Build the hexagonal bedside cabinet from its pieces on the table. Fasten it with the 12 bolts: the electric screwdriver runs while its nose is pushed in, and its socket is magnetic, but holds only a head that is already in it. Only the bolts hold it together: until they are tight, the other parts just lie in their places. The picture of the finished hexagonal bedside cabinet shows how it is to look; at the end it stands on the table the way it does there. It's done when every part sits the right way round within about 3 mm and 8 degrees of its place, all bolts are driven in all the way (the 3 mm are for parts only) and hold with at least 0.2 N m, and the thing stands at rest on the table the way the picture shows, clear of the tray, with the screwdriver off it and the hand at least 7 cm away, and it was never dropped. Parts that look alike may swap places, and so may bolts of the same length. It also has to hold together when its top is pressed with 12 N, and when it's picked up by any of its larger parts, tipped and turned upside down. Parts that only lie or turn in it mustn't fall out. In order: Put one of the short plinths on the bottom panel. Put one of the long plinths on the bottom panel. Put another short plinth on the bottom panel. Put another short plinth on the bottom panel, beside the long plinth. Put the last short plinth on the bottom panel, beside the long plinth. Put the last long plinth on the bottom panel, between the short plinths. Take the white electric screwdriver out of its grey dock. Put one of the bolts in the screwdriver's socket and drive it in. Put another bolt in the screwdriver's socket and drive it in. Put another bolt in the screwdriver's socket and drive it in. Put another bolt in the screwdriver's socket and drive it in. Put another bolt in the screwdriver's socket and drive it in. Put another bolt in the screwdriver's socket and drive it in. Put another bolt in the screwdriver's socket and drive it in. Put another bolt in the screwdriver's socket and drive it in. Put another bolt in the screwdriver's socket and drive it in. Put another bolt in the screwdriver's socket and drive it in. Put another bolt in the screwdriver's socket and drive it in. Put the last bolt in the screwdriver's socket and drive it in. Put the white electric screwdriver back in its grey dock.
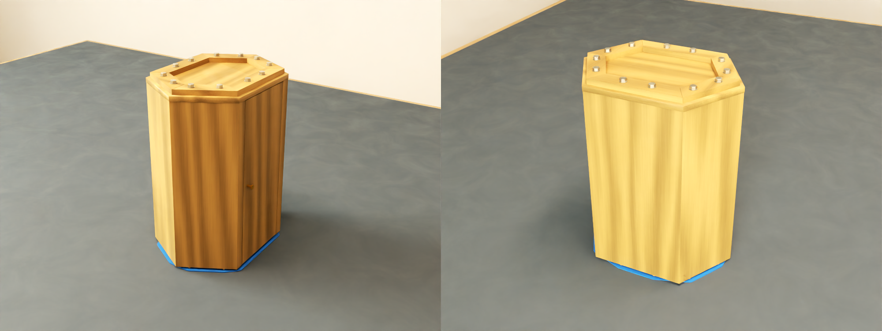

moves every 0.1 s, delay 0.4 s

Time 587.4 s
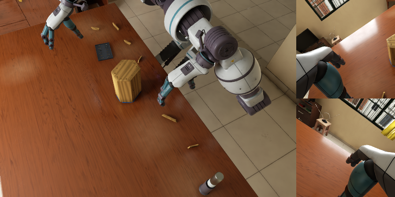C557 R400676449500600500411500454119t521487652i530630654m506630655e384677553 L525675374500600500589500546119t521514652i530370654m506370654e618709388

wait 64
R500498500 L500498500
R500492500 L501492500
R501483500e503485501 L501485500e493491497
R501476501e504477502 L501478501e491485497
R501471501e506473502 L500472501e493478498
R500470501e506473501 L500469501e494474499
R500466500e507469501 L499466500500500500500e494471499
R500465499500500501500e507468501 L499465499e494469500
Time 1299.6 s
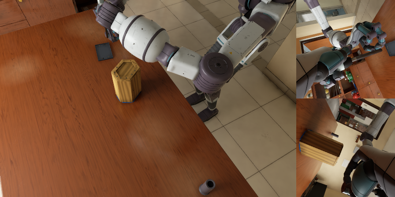C557 R447696475446514417583489445000t524550633i528565635m509556578e495666636 L430661479418540541453491412000t585383597i532458586m507460572e554650377

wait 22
R499500499500501500500
R498500498499503500500
R497499496499505500500
R495499494499508500500
R495498494500508500500
R498498495500506500500
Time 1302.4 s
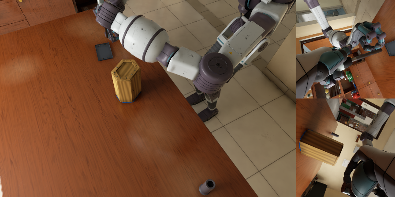C557 R446696475446514417582489444000t524550633i528565635m509556578e495666636 L430661479418540541453491412000t585383597i532458586m507460572e554650377

R499496497
R501496498
R501496498
hold
R500499499
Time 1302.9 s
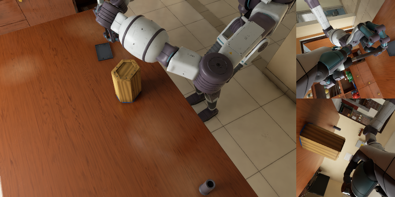C557 R444695472437514423576489436000t524550633i528565635m509556578e496669635 L430661479418540541453491412000t585383597i532458586m507460572e554650377

R500499500
R500498500
hold
hold
R500500500
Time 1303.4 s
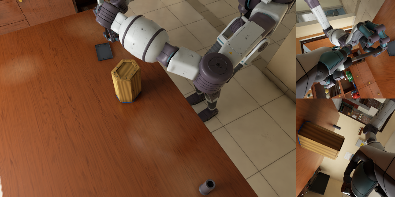C557 R444694472437513424575489435000t524550633i528565635m509556578e495669635 L430661479418540541453491412000t585383597i532458586m507460572e554650377

R500500499
hold
R501500499
R502500500
R502500501
R500499502500502500500
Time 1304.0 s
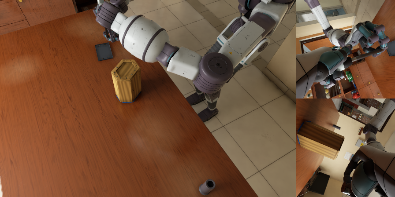C557 R444693471437513424575489435000t524550633i528565635m509556578e495669635 L430661479418540541453491412000t585383597i532458586m507460572e554650377

R498499502500503500500
R498500500500504500500
R499500498500504500500t501504499i501496498
R501500497500505500500t501502500i501497498m500500502
R503499499500504500500m500499503
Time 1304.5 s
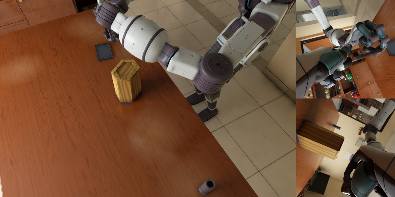C557 R444693472436513424575489435000t524550633i528565635m509556578e495669635 L430661479418540541453491412000t585383597i532458586m507460572e554650377

R503499501m500499503
R501500502500500501500m500500502
R499500502500496501500m500500502
R497499501500493500500
R497499500500491500500
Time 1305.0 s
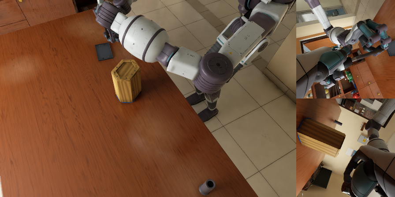C557 R444693471431514429570489429000t524551632i528566636m509555580e496672635 L430662479418540541452491412000t585383597i532458586m507460572e554650377

R499499499500491500500
R500499500500492500500
R501499500500493500500
R501500500500495500500
R500500500
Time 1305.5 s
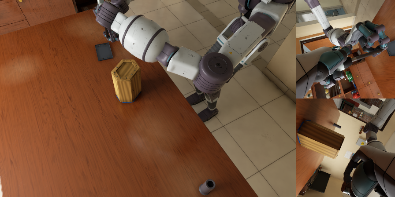C557 R444693472436513424575489435000t524551632i528566636m509555583e495669635 L430661479418540541453491412000t585383597i532458586m507460572e554650377

R500500500500499500500
hold
R500500500
R500501500
hold
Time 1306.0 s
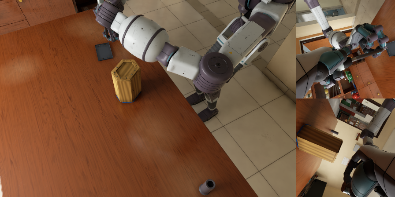C557 R444693471444513418581489443000t524551632i528566636m509555583e494666634 L430661479418541540452491412000t585383597i532458586m507460572e554650377

R500501500
hold
hold
R500500500
hold
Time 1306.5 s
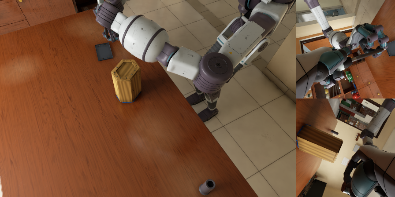C557 R444693471445513418582489443000t524551632i528566636m509555583e493666634 L430661479418540541452491412000t585383597i532458586m507460572e554650377

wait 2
R501499500500504500500
R502499499500510500500
R502499500500511500500
R502499500500508500500
R500499500500506500500
R500499499500506500500
R501499498500507500500
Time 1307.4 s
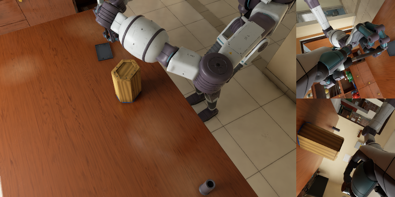C557 R444694471438513423577489437000t524551632i528566636m509555583e494668634 L430662479418540541453491412000t585383597i532458586m507460572e554650377

R503499498500506500500
R502500499500504500500
R501500501
R500499501499499500500
R499499502499497500500
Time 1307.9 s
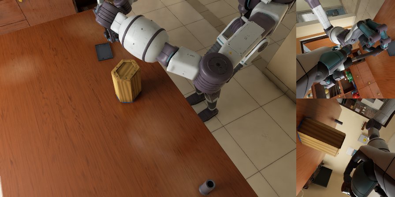C557 R444693471429513431569489428000t524551632i528566636m509555583e496672635 L430661479418540541452491412000t585383597i532458586m507460572e554650377

R498499501500494500500
R498499500500491500500
R499499499500490500500e491480497
R500500500500490500500
R500499501500491500500
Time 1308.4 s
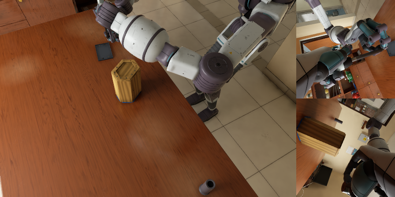C557 R444693472430513430569489428000t524551632i528566636m509555583e497674635 L430661479418540541452491412000t585383597i532458586m507460572e554650377

R501499501501492500500
R500499501501493500500
R499499501500494500500
R498500500500496500500
hold
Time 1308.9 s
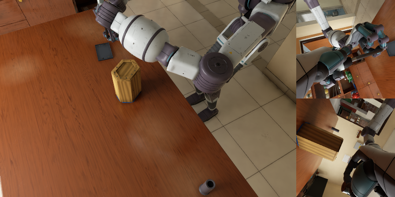C557 R444693471442513420580489441000t525551632i528566636m509555583e494666634 L430661479418541540452491412000t585383597i532458586m507460572e554650377

R500499499500500500500
R501499500500502500500
hold
R501501500
hold
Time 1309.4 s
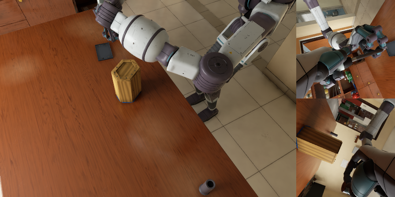C557 R444693471448513416584489446000t525551632i528566636m509555583e492664633 L430661479418541540452491412000t585383597i532458586m507460572e554650377

R500502500
R500502500
hold
hold
hold
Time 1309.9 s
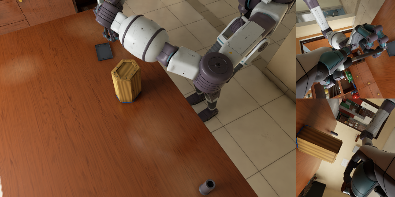C557 R444693471446513417583489445000t524551632i528566636m509555583e493664633 L430662479418541541452491412000t585383597i532458586m507460572e554650377

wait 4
R500501500
R500503500
hold
R500502500
hold
hold
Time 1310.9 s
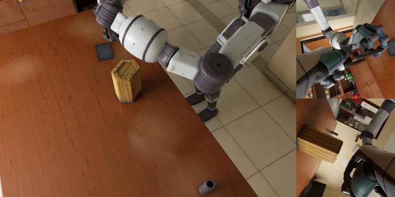C557 R444694471446513417583489445000t524551632i528566636m509555583e493665633 L430661479418540541453491412000t585383597i532458586m507460572e554650377

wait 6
R500501500
R500502501
R500504501
R501503502
R503502504
R505500506
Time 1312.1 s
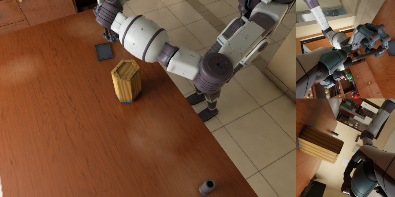C557 R444695471446513417583489445000t524551632i528566636m509555583e493665633 L430661479418540541453491412000t585383597i532458586m507460572e554650377

R507499508501500499500
R506497507
R504497504
R502499502
hold
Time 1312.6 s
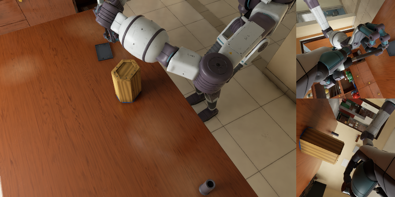C557 R445696473446513417583489445000t524551632i528566636m509555583e494665634 L430661479418540541453491412000t585383597i532458586m507460572e554650377

hold
hold
hold
hold
hold
hold
